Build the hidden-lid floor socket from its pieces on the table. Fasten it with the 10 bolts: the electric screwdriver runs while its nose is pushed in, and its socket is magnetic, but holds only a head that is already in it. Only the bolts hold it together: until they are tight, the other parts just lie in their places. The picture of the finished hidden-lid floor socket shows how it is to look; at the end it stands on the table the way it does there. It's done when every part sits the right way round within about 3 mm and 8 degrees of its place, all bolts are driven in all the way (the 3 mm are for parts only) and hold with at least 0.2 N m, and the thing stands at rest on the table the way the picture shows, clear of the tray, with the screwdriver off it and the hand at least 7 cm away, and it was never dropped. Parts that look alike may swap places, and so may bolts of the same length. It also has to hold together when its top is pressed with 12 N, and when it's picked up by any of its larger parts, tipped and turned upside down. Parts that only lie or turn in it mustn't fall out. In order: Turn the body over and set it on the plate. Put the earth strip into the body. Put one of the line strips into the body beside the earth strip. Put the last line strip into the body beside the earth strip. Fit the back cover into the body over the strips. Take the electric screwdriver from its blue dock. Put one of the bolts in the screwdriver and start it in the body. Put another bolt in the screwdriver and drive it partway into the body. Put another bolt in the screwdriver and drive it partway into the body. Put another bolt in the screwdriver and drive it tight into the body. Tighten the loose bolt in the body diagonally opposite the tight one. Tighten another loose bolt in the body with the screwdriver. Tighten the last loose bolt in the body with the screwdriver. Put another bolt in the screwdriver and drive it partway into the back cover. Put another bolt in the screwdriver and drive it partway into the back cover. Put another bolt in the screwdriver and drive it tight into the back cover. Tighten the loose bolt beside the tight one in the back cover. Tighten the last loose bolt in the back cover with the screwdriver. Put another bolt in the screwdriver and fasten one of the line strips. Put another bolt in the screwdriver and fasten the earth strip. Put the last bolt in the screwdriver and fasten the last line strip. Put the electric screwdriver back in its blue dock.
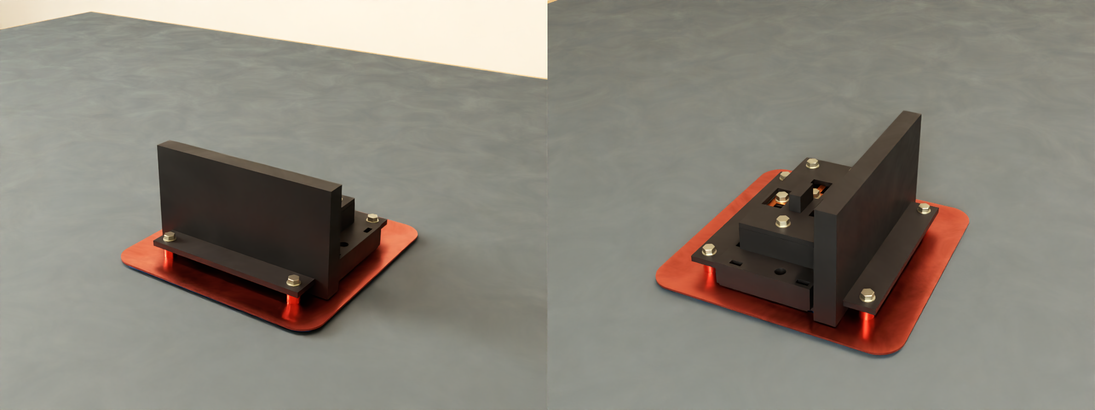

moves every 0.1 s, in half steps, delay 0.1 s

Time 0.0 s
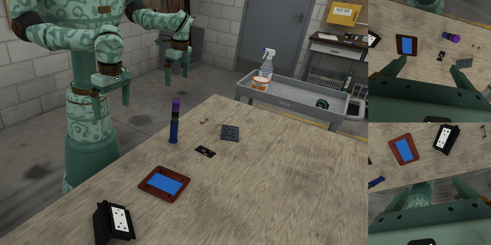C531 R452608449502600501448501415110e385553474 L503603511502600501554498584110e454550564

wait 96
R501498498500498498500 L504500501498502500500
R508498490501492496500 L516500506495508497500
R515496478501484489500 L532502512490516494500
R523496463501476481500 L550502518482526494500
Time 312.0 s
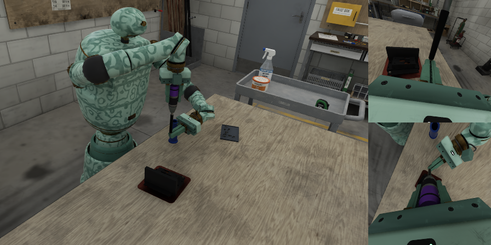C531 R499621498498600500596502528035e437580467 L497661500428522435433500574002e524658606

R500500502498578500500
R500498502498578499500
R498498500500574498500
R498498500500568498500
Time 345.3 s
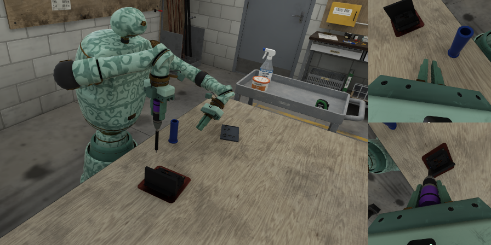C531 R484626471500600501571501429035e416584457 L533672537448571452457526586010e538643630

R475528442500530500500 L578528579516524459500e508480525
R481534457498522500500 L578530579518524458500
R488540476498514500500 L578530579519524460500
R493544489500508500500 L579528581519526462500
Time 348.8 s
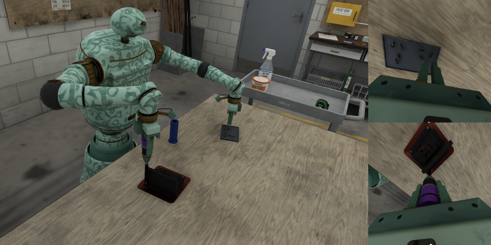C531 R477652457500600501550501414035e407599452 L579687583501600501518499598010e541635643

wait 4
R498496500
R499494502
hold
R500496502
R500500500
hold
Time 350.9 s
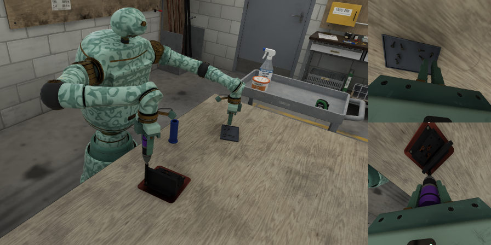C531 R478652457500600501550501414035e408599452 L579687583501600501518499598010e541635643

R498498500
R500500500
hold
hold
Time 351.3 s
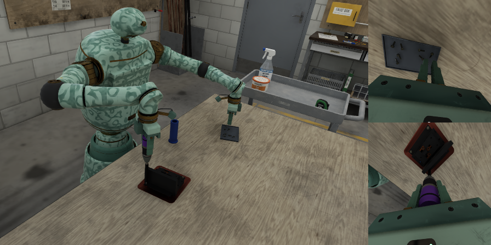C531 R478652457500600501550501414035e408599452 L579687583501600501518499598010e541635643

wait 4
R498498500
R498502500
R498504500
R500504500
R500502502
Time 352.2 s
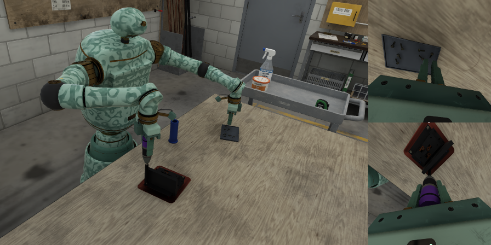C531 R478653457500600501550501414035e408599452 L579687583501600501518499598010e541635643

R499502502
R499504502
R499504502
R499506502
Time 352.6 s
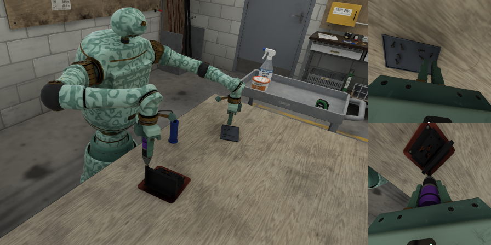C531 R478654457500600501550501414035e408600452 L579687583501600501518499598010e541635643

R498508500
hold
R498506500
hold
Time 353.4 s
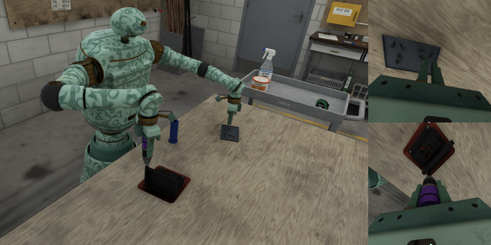C531 R478654458500600501550501414035e408600452 L579687583501600501518499598010e541635643

hold
hold
hold
hold
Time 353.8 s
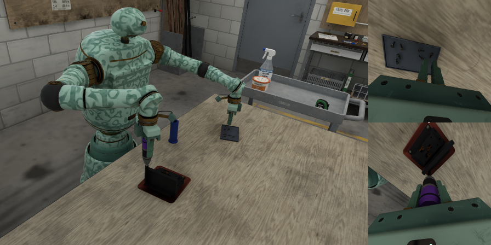C531 R478655458500600501550501414035e408600452 L579687583501600501518499598010e541635643

hold
R498504500
hold
hold
hold
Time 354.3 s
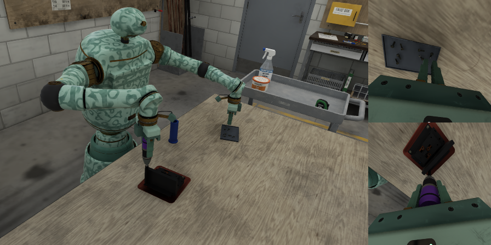C531 R478655458500600501550501414035e408600452 L579687583501600501518499598010e541635643

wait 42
R498500500 L498506500
R498494500 L498512500500502500500
R498486500 L498518500
R498472499 L497518503
R498450500 L497518503
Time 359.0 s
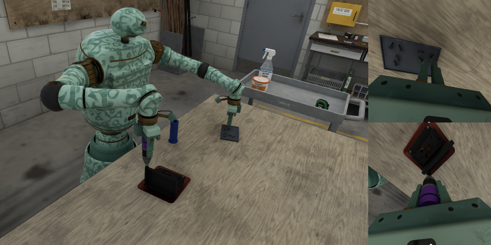C531 R478654458500600501550501414035e407600452 L579689583501600501519499598010e540636643

R498436500 L499516502500502498500
R500432500 L500512502
R502430501 L500508502
R500442502 L499506502
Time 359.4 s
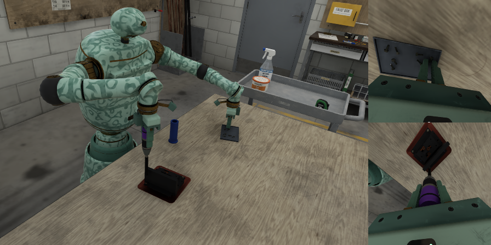C531 R477644457500600501550501414035e408594453 L578693584502600501520499598010e540638644

R499456502 L498504500
R498476500
hold
hold
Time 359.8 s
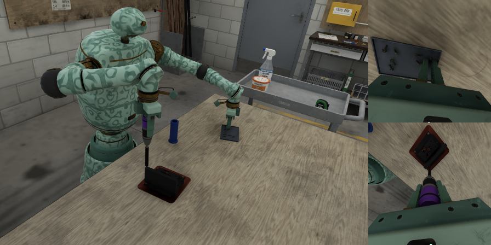C531 R477633457500600501550501414035e408590455 L578694584502600501520499598010e539638644

hold
L498500500500500500491
hold
hold
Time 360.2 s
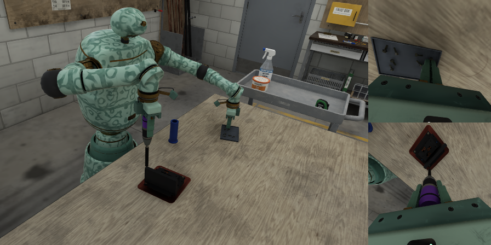C531 R478633457500600501550501414035e409590455 L578694584502600501520499598003e539638644

hold
hold
hold
hold
hold
hold
hold
hold
hold
hold
hold
hold
hold
L500500502
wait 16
R499496502
R501496506500496500500 L498494500
R504494509500492500500 L498488500
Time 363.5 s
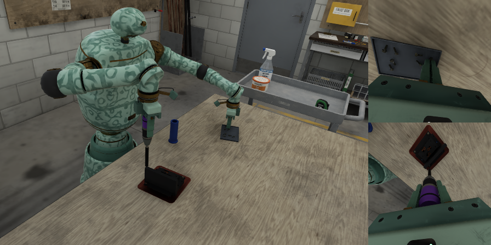C531 R478633457500600501550501414035e409590455 L578694584502600501520499598003e539638644

R506492517500488500500 L492478492497496503500
R509492527500482500500 L483472482494494508500
R513490536500474500500 L464472466488488518500
R517490543500468500500 L445478448480482526500
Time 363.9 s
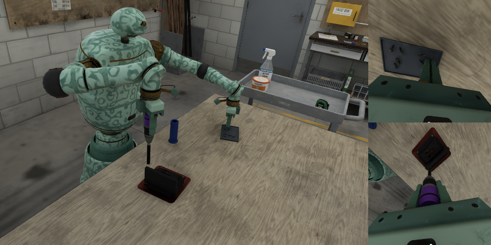C531 R479632461500600501558501419035e410589455 L577691582499600499518501598003e540637644

R519490549500462500500 L433486433476478533500e496516485
R520488555500458500500 L422490421475476539500
R523486556502458500500 L419490420476474541500
R521486559502456500500 L420486422474474544500
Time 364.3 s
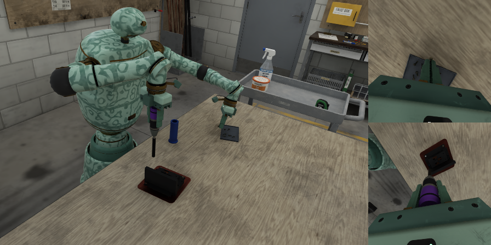C531 R483630469499600501576501435035e416588456 L565688570481597484503517599003e540639640

R521486559500456498500 L420486422475476546500
R521486559500456498500 L420484422477476545500
R523486556500456500500 L419484420479478547500
R524486554500456500500 L421484419481480548500
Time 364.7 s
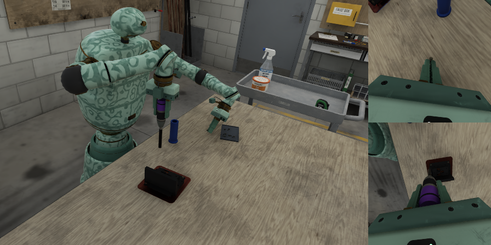C531 R489628482499600501594501467035e424587458 L545685550454579459473532591003e537645636

R522488552500458500500 L422484421484482550500
R519492551500462500500 L422484423484484550500
R516496547500466500500 L422484423484486552500
R514500540500470500500 L423482425485488553500e455556454
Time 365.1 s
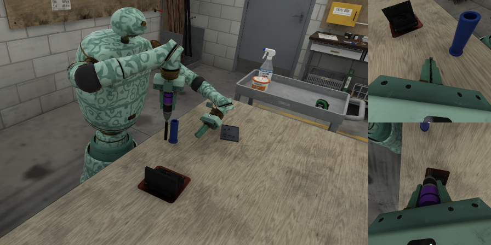C531 R494626493499600500600501498035e433586462 L527682533436553444451528582003e533654628

R512504530502478500500 L422482423485490553500
R509508520502484500500 L424482422486492551500
R505514513 L429480423488494549500
R501516506500496498500 L436482428491496544500
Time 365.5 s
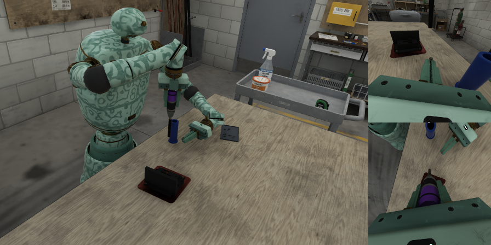C531 R497627499498600501599501515035e439588464 L513678518427523436438516577003e523664617

R499516502 L443488438492498533500e439526441
R498512500 L451492453495498522500
R499506502 L468494471499498511500
R499500502 L484496486
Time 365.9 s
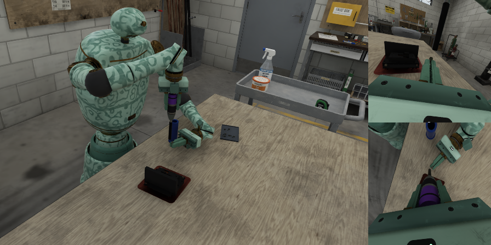C531 R498631500499600500598501518035e439591464 L500675503425497434434502575003e511669604

L492498494
R500498500 L495500497
R500500500
L498498499
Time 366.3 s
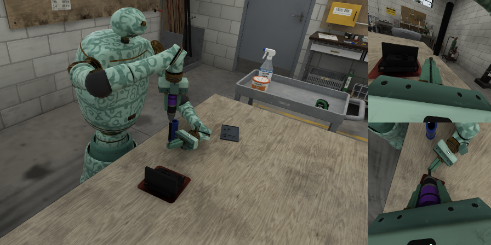C531 R498632500499600501598501518035e439591463 L496674500426495433433500574003e510670602

hold
R498496500
hold
hold
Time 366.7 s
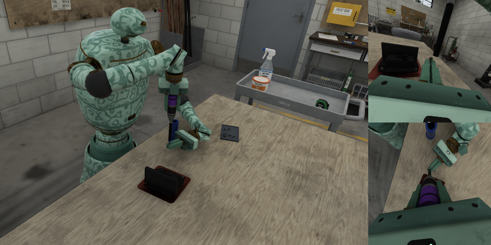C531 R498632500499600501598501518035e439591463 L496674499426495433433500574003e510669602

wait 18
R499498496
R498500490
R497502488
R497504488
R499504494
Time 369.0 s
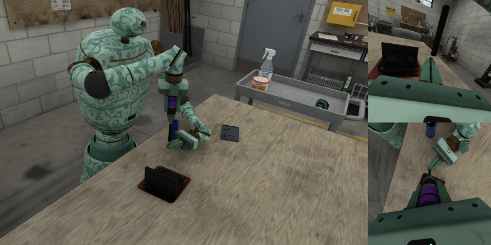C531 R497633498499600501598501518035e438592463 L496674499426495433433500574003e510669602

R498506499
R498504500
R498502500
R499498502 L500498502503500495500
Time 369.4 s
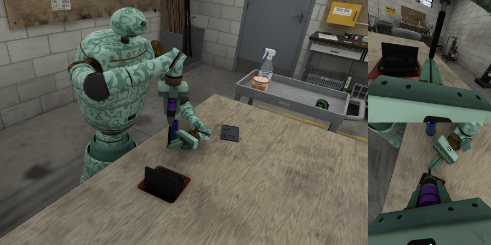C531 R497634497499600501598501518035e438593462 L496674499426495433433500574003e510669602

R501498504 L501498504510500489500
L503498503514500484500
L503500503517500479500
L503500503521500476500
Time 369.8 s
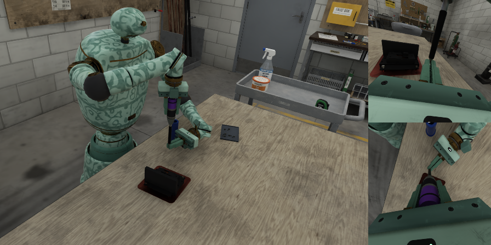C531 R498635498499600500598501518035e438593462 L496675500426505433433500574003e513668604

R499498502500500500500 L501500504519500479500
L501498504512500489500
L500498502503500497500
hold
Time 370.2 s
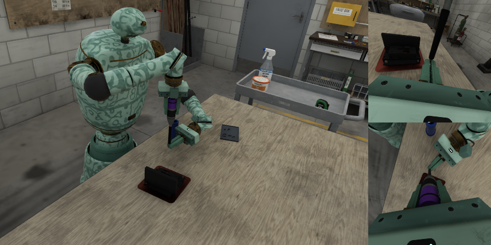C531 R498635498499600500598501518035e438593462 L497675500428524435433500574003e519663605

hold
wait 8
R498498500500504500500
R498498500500516502500
R498498500500530502500
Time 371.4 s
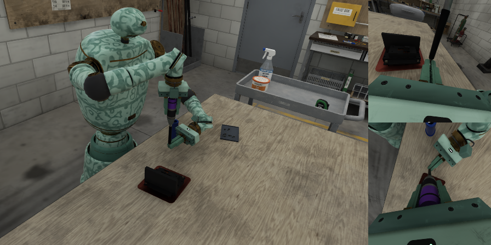C531 R498635498499600500599501517035e438593462 L497675500428523435433500574003e519663605

R498498500500546500500
R499498502500560500500
R499498502500572502500
R497498503500576502500
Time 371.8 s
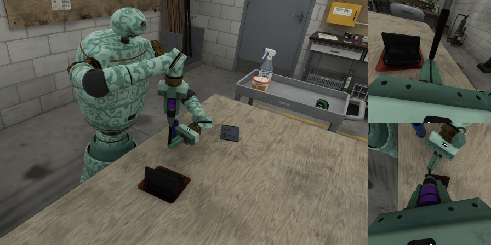C531 R497635498499600501599501484035e437590463 L497675500428524435433500574003e519663605

R497498503500576500500
R499498502500576500500
R499498502500572502500
R499498502502558501500e497488503
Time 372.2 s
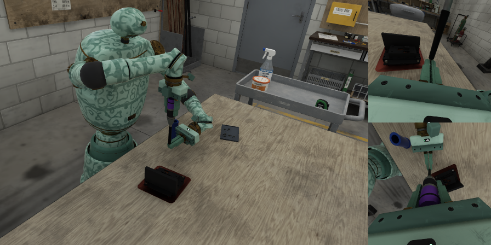C531 R497635499500600501574501433035e436583464 L497675500428523435433500574003e519663605

R498498500502532500500 Le498502500
hold
R498500500
hold
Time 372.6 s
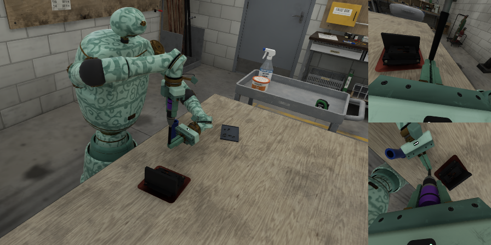C531 R497635500500600502553501415035e435583465 L497675500428524435433500574003e519664605

hold
hold
R499498502500500502500
R499498502
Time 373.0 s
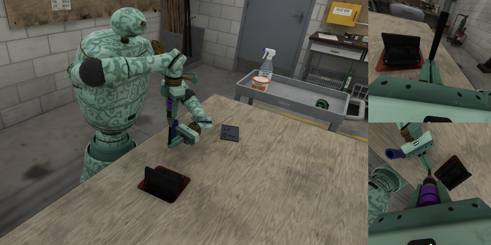C531 R497635500501600502553501415035e435582464 L497675500428523435433500574003e519664605

hold
hold
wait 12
L498498500500500500514
hold
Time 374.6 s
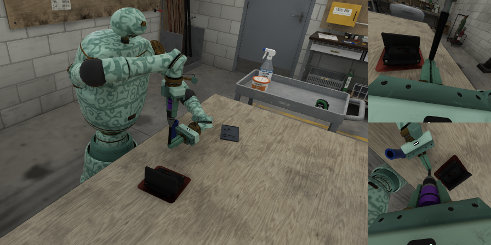C531 R497635500500600501553501415035e435582465 L497675500428523435433500574003e519664605

hold
R500492500 L503498505
R500488500 L509496510
R500482494 L520494522503500497500
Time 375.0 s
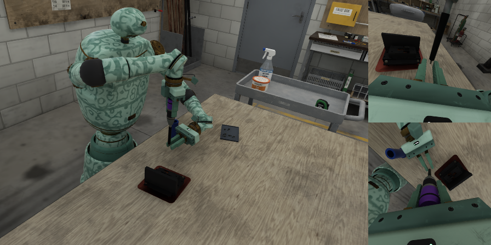C531 R497635500500600502553502415035e435582465 L497675500428523435433500574017e519664606

R500476484 L532494535507500496500
R501476463 L548498550515498494500
R504480443 L559504561524496490492
R505488422 L568512571535494485500
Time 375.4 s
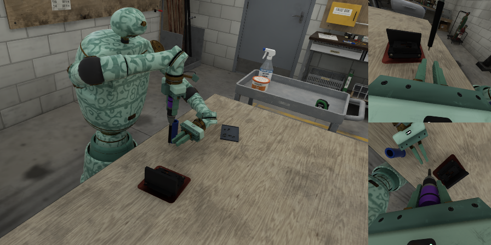C531 R497631496500600502553502415035e434581465 L504674508429529436432497574017e524661612

R505494408 L574518578541492481500
R504496404 L575520582543492481500
R506496403 L577520583544490478500
R506496401 L578518585543488476500
